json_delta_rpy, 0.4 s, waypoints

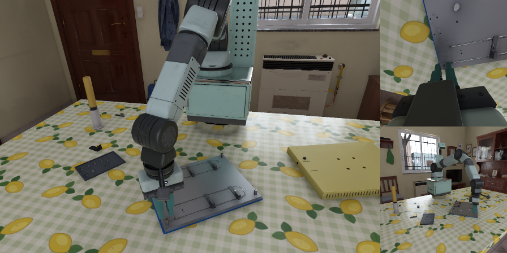R 585 -42 810, 0 1 -100, -60 80 1, 14. Camera 1001 154 1282, -85 -25 -46, -26 96 -4

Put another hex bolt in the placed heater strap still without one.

{"arm": {"position": {"x": 0.4, "y": 0.4, "z": -7.8}, "grip": 0.22}}
